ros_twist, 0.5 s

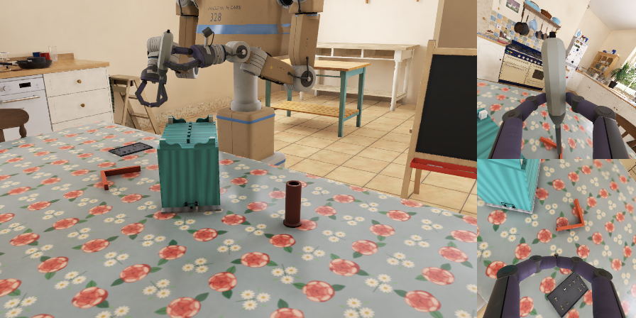R 401 -123 202, 44 20 -88, 72 -66 21, 0, tips 0 -7 129, 0 6 130. L 511 116 388, 94 -34 -4, -28 -84 46, 23, tips 0 20 145, 0 -20 146. Base. Camera 1267 1015 494, -72 -61 -33, -64 77 -1

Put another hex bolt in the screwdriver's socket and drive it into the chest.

right_twist: {linear: {x: 0.073, y: 0.188, z: 0.075}, angular: {x: 0.18, y: -0.39, z: 0.02}}
right_gripper: {position: 0.000}
right_thumb: {thumb_x: 0.000, thumb_y: 0.000, thumb_z: 0.000}
right_index: {index_x: 0.000, index_y: 0.000, index_z: 0.000}
left_twist: {linear: {x: 0.017, y: 0.030, z: 0.004}, angular: {x: -0.31, y: 0.51, z: 0.12}}
left_gripper: {position: 0.008}
left_thumb: {thumb_x: 0.000, thumb_y: 0.001, thumb_z: 0.002}
left_index: {index_x: 0.000, index_y: 0.001, index_z: -0.002}
cmd_vel: {linear: {x: 0.000, y: 0.000}, angular: {z: 0.000}}
